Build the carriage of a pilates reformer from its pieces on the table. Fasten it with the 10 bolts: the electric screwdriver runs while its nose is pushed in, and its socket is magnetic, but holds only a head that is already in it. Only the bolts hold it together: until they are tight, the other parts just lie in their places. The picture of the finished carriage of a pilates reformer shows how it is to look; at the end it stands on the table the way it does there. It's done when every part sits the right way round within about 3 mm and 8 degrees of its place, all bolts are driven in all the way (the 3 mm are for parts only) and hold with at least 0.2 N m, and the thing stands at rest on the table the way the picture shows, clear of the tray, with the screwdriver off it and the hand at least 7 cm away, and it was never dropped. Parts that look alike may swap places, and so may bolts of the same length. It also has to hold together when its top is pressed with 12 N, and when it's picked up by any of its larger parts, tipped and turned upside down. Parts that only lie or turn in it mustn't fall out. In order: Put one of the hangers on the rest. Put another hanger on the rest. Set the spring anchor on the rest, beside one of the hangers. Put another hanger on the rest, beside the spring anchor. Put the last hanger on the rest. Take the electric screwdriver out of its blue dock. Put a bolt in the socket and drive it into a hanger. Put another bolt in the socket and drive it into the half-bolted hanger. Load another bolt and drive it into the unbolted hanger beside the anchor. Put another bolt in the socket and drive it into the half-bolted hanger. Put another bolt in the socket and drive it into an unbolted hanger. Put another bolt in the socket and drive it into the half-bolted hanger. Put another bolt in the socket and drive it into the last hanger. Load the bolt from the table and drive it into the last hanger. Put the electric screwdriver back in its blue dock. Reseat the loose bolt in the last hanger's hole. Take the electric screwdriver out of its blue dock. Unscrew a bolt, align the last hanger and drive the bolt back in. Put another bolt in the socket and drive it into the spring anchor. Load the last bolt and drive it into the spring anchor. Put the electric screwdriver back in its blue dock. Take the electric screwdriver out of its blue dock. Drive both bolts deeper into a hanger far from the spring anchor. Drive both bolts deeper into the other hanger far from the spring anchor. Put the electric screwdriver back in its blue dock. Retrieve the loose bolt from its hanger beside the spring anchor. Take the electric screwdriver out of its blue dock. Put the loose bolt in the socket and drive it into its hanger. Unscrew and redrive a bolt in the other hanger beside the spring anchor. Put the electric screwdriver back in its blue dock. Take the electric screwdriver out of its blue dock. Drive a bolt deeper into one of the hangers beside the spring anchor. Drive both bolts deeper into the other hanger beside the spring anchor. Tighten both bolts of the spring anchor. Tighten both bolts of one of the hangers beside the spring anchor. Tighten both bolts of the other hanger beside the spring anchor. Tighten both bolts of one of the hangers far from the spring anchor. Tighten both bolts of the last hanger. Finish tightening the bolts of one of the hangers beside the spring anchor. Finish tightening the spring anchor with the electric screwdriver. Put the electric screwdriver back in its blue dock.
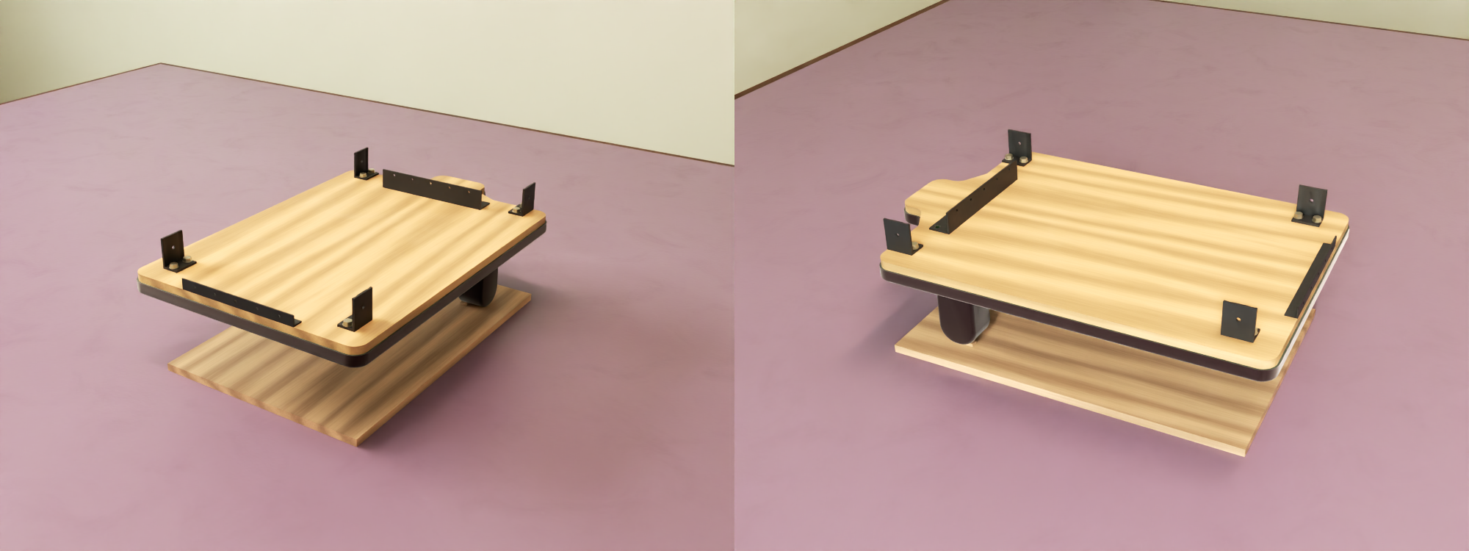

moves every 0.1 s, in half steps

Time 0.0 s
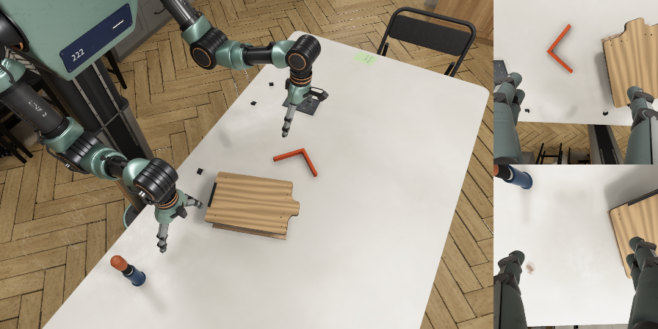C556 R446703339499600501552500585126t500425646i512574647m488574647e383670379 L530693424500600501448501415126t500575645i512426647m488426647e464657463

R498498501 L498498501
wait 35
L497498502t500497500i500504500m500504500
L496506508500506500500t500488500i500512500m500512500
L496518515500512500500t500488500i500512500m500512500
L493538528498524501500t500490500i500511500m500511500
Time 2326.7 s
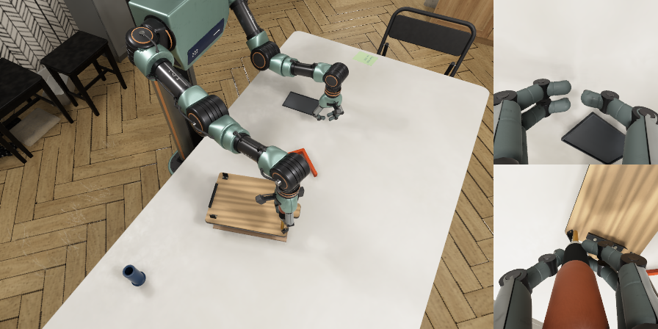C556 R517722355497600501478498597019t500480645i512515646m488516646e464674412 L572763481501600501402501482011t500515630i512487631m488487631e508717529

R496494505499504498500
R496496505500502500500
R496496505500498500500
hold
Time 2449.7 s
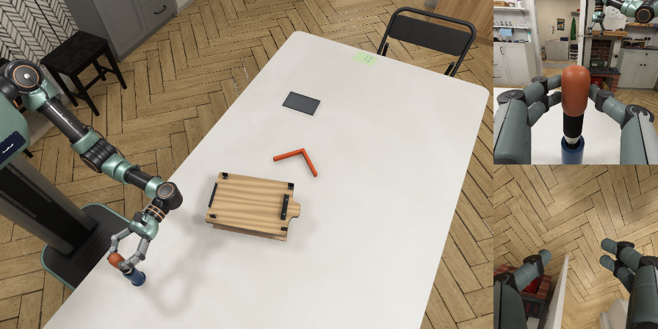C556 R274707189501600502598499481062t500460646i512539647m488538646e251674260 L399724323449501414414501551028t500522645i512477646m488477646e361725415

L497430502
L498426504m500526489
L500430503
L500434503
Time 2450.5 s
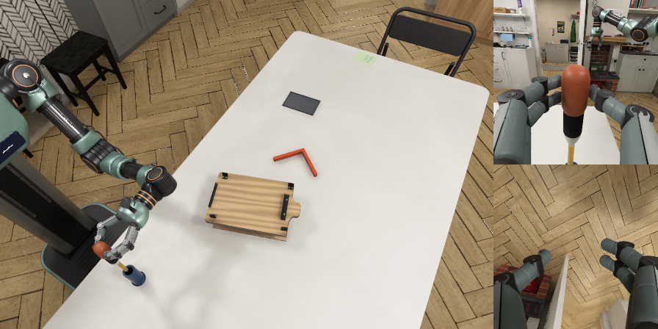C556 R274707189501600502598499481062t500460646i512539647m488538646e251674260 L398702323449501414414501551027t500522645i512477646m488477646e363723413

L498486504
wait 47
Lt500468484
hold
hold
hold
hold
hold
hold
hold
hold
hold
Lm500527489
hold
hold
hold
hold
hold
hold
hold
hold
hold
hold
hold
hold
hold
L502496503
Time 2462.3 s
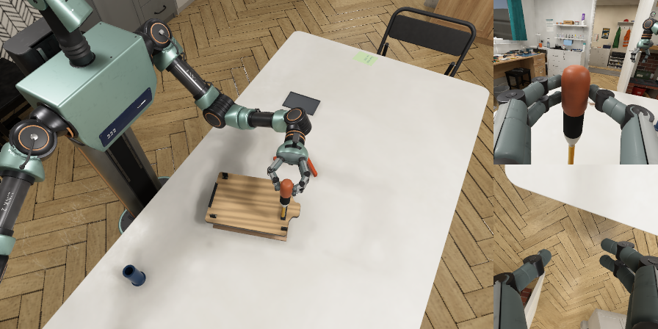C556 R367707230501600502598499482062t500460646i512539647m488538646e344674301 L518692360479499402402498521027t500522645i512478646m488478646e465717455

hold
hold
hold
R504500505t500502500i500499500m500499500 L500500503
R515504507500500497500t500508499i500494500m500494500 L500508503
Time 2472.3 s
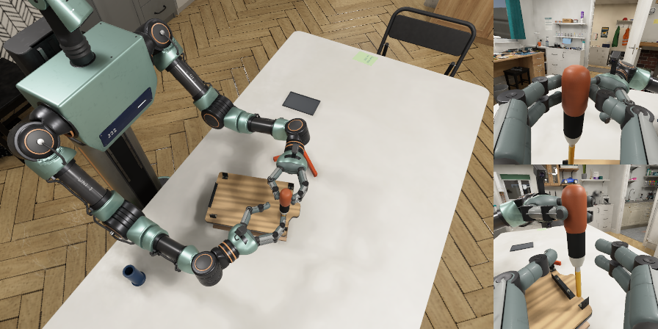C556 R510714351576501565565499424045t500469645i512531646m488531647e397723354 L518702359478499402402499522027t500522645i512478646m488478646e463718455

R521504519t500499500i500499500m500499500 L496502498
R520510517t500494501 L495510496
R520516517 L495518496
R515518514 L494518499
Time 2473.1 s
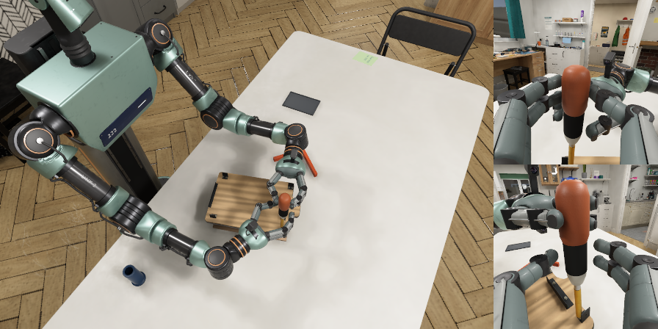C556 R516719356576501565565499424044t500469645i512530646m488530646e402721357 L518707358478499402402499522027t500522645i512478646m488478646e462719455

R498498501
hold
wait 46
R496498501500498497500
R497498500 L498496501
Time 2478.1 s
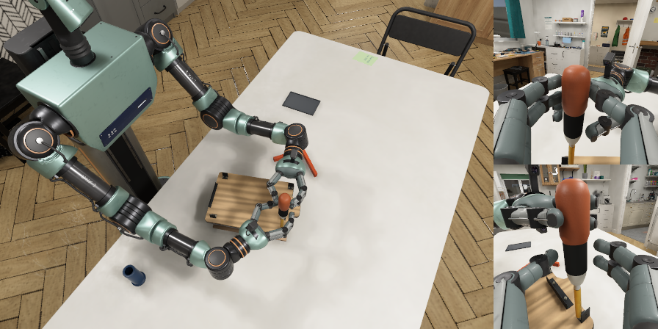C556 R516719356576500565565499424044t500469645i512530646m488530646e402720356 L518707358478499402402499522027t500522645i512478646m488478646e462719455

R499498498 L498498501
R497498500
R496500501 L497498500
L497500500
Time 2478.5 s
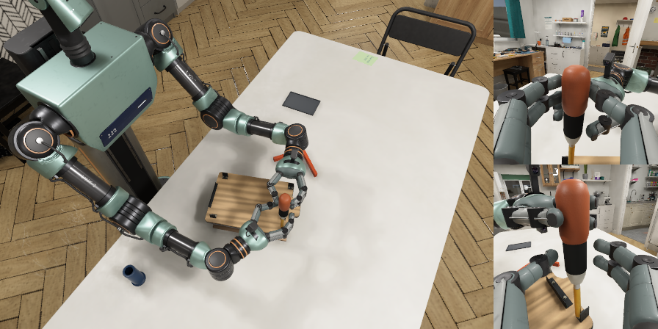C556 R516720356576500565565499424044t500469645i512530646m488530646e402720356 L518708358478499402402499522027t500522645i512478646m488478646e462719455

R498502501 L497500500
R498504501 L498502501
R498502501t500504500i500496500m500495500 L498502501
R498500501
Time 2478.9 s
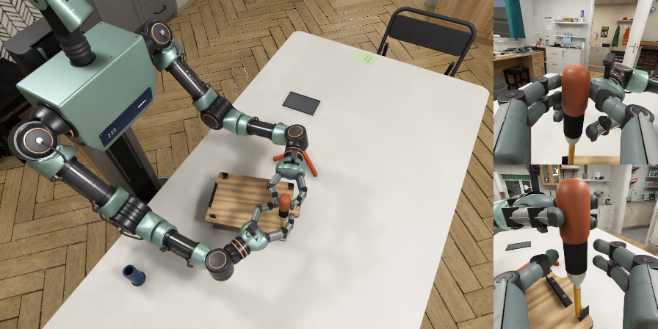C556 R516721356576500565565499424041t500471645i512528646m488528646e402720356 L518708358478499402402499522027t500522645i512478646m488478646e462719455

R498500501t500504500i500496500 L497502502
Rt500504500i500496500m500495500
Rt500504500i500496500m500495500
Rt500504500i500496500m500495500
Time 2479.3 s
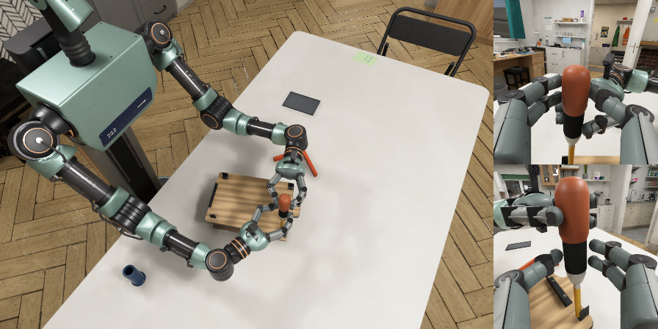C556 R516721356576500565565499424030t500476645i512524646m488522646e402720356 L518708358478499402402499522027t500522645i512478646m488478646e462719455

Rt500504500i500496500m500495500
Rt500504500i500496500m500495500 L498500501
Rt500499500i500496500m500501500
Rt500501500i500501500m500499500
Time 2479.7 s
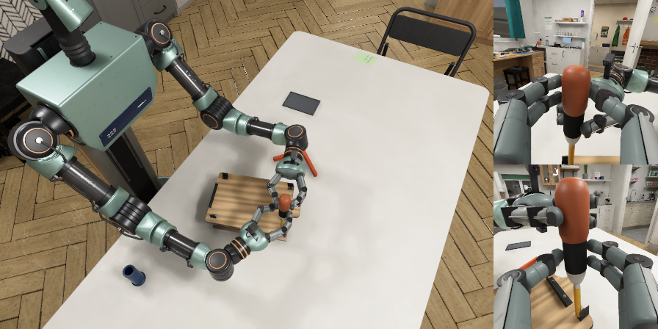C556 R516721356576500565565499424028t500476646i512521647m488521647e402720356 L518708358478499402402499522027t500522645i512478646m488478646e462719455

Rt500513495i500491497m500489496
Rt500526489i500482493m500479492
Rt500534482i500474489m500473488
Rt500532483
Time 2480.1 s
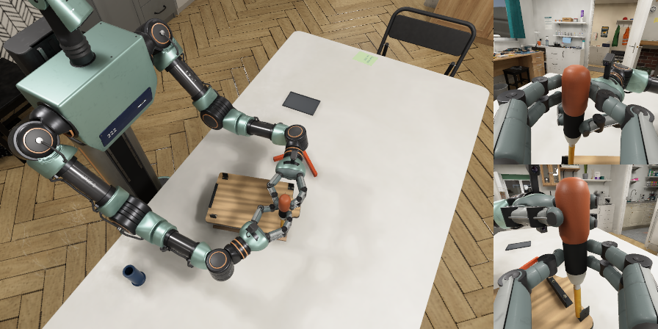C556 R516721356576500565565499424023t500479644i512520646m488519646e402720356 L518709358478499402402499522027t500522645i512478646m488478646e462719455

Rm500473488
hold
hold
hold
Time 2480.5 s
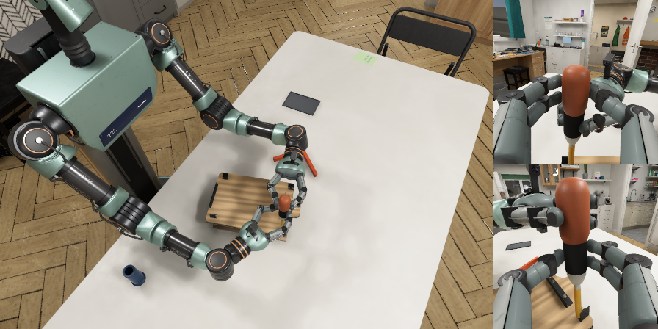C556 R516721356576500565565499424023t500480644i512520646m488519646e402720356 L518709358478499402402499522027t500522645i512478646m488478646e462719455

hold
hold
hold
hold
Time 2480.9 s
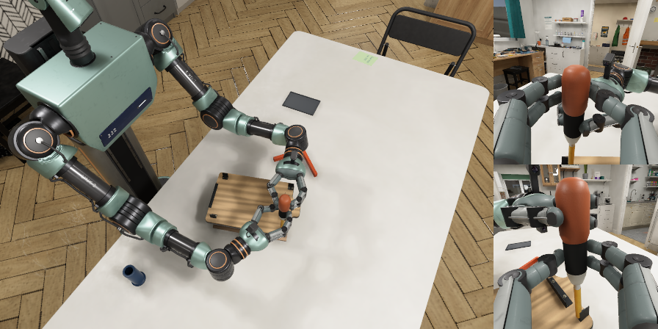C556 R516721356576500565565499424023t500480644i512520646m488519646e402720356 L518709358478499402402499522027t500522645i512478646m488478646e462719455

hold
Rt500531484
hold
hold
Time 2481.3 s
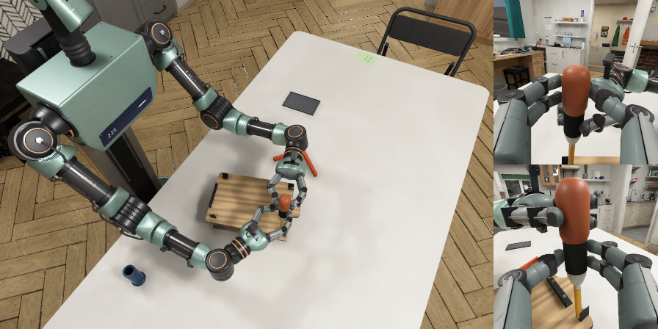C556 R516721356576500565565499424023t500480644i512520646m488519646e402720356 L518709358478499402402499522027t500522645i512478646m488478646e462719455

hold
L498500501
hold
hold
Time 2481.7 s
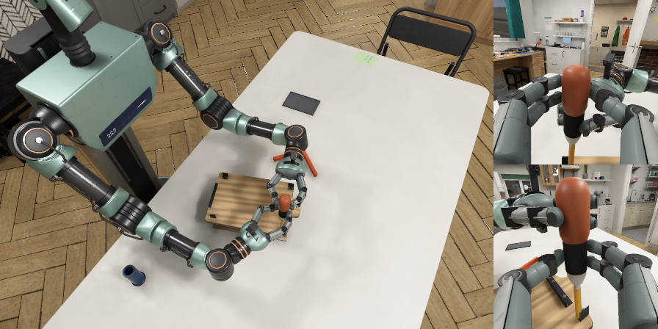C556 R516721356576500565565499424023t500480644i512520646m488519646e402720356 L518708358478499402402499522027t500522645i512478646m488478646e462719455

hold
hold
hold
hold
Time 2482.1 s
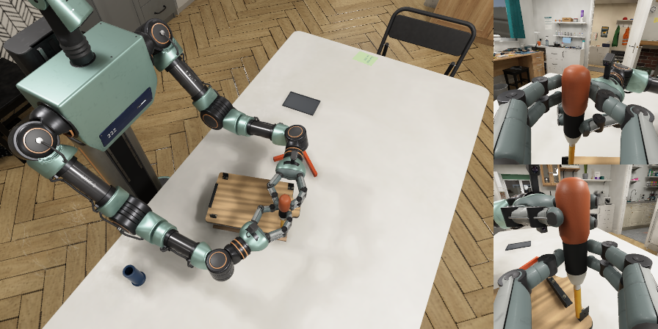C556 R516721356576500565565499424023t500480644i512520646m488519646e402720356 L518709358478499402402499522028t500522645i512478646m488478646e462719455

hold
hold
hold
hold
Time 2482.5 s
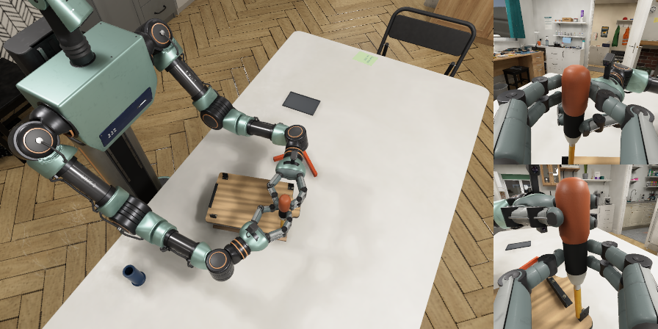C556 R516721356576500565565499424023t500480644i512520646m488519646e402720356 L518709358478499402402499522028t500522645i512478646m488478646e462719455

hold
hold
hold
hold
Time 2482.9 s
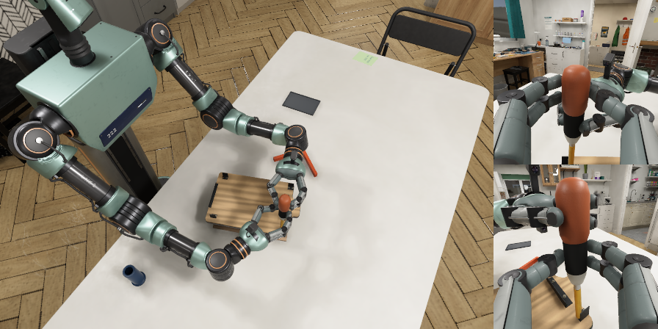C556 R516721356576500565565499424023t500480644i512520646m488519646e402720356 L518709358478499402402499522028t500522645i512478646m488478646e462719455

hold
hold
R498498501
hold
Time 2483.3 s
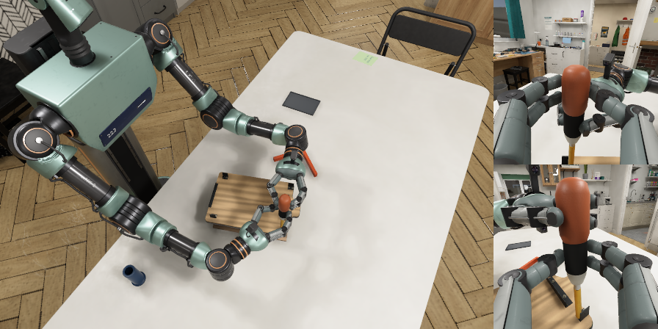C556 R516721356576500565565498424023t500480644i512520646m488519646e402720356 L518708358478499402402499522027t500522645i512478646m488478646e462719455

hold
hold
hold
hold
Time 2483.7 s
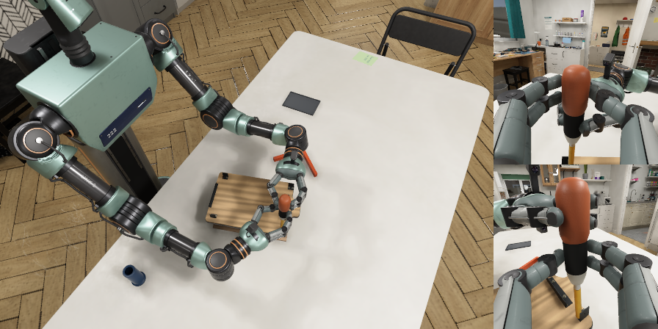C556 R516721356576500565565499424023t500480644i512520646m488519646e402720356 L518709358478499402402499522027t500522645i512478646m488478646e462719455

hold
hold
hold
hold
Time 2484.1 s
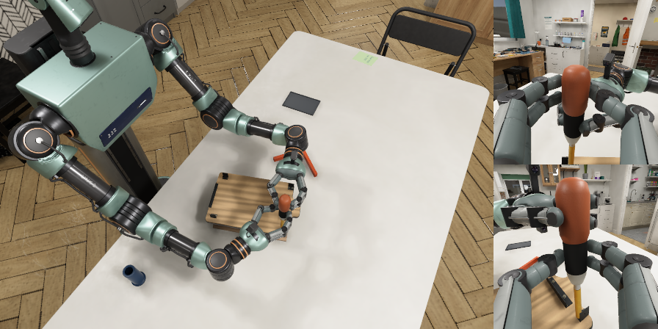C556 R517721356576500565565499424023t500480644i512520646m488519646e402720356 L518709358478499402402499522027t500522645i512478646m488478646e462719455

hold
hold
hold
hold
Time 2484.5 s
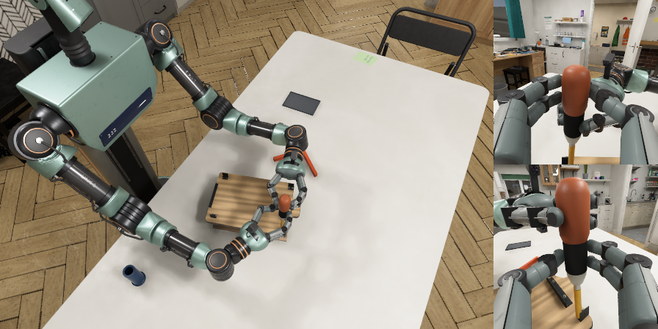C556 R516721356576500565565499424023t500480644i512520646m488519646e402720356 L518709358478499402402499522027t500522645i512478646m488478646e462719455

hold
hold
hold
hold
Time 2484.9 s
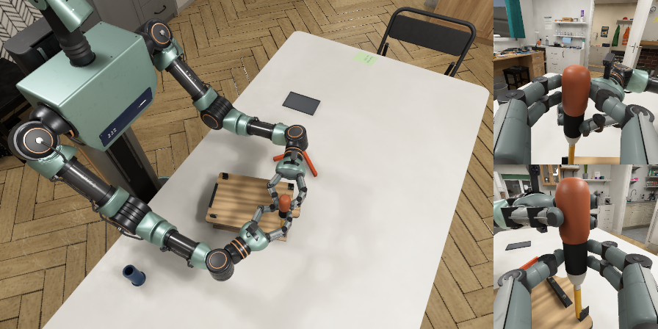C556 R517721356576500565565499424023t500480644i512520646m488519646e402720356 L518709358478499402402499522027t500522645i512478646m488478646e462719455

Ri500475489
hold
hold
hold
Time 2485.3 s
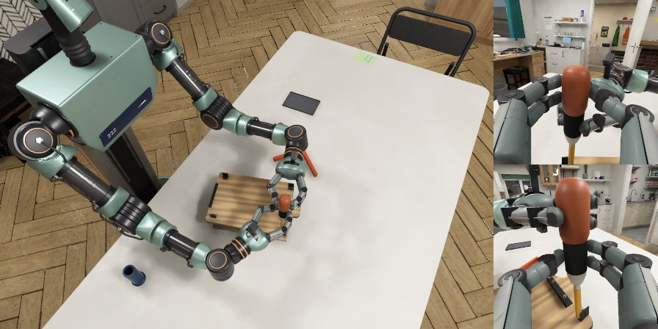C556 R516721356576500565565499424023t500480644i512520646m488519646e402720356 L518709358478499402402499522027t500522645i512478646m488478646e462719455

R498500501 L498502501
R497506500 L498508501
R497510500 L498512501
R497510500 L497514500
